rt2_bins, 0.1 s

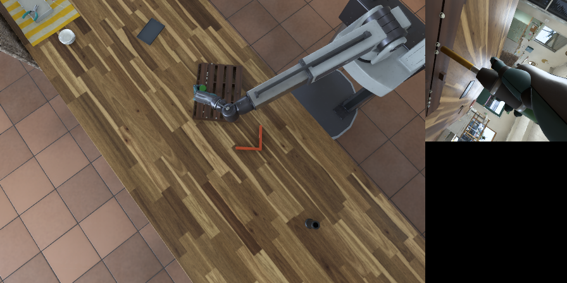R 731 -355 177, -48 -84 -27, 88 -46 -11, 0, tips 64 97 78, 21 44 88, 5 34 82, -11 34 77, -28 41 74. Base. Camera 1005 122 1434, -11 -17 -98, -79 61 -2

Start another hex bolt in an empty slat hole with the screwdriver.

0 128 127 127 128 128 131 255 128 128 128 128 128 128 128 128 128 128 128 128 128 128 128 128 128 128
